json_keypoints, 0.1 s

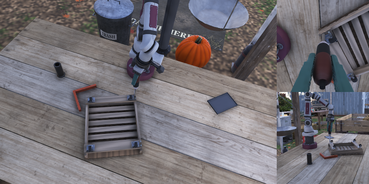R 232 40 203, -3 -17 -99, 99 -15 0, 30. Camera 806 200 986, -54 -13 -83, -33 94 7
{"arm": {"points": [235.6, 60.5, 321.0, 207.9, 44.0, 202.8, 257.0, 36.5, 202.8]}}

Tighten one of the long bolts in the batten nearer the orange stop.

{"arm": {"points": [235.5, 60.4, 318.1, 221.9, 41.4, 199.9, 241.7, 38.4, 199.9]}}
